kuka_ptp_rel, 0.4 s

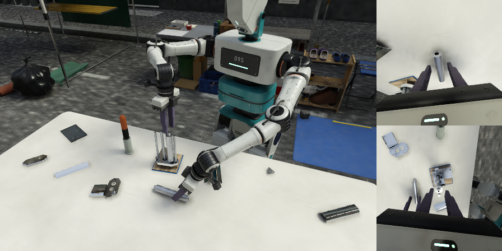R joints 97 23 -91 81 -84 93 139, 519 -105 234, 0 0 -100, -99 -14 0, 37. L joints 74 14 -97 41 -67 52 -57, 640 53 34, 15 -48 -87, 96 29 0, 54. Torso joints 375. Base. Camera 1147 567 887, -61 -54 -58, -65 76 -2

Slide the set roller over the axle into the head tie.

L: PTP_REL {A1 -1.59, A2 -2.98, A3 0.64, A4 -4.85, A5 0.47, A6 -0.03, A7 -2.40}
